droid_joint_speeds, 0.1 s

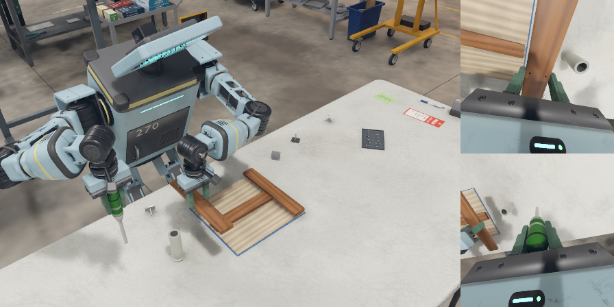R joints 128 60 -79 103 -79 110 -134, 471 -339 332, 0 0 -100, 0 -100 0, 31. L joints 106 1 -79 87 79 -100 83, 453 -71 172, 0 0 -100, -1 -100 0, 46. Torso joints 414. Base. Camera 1338 -579 1122, -65 47 -60, 62 79 -4

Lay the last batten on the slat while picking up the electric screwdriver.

[0.00, 0.00, 0.00, 0.00, 0.00, 0.00, 0.00, 1.00, -0.20, 0.01, -0.14, -0.03, -0.19, 0.17, -0.05, 0.67, 0.000, 0.000, 0.000, 0.00]
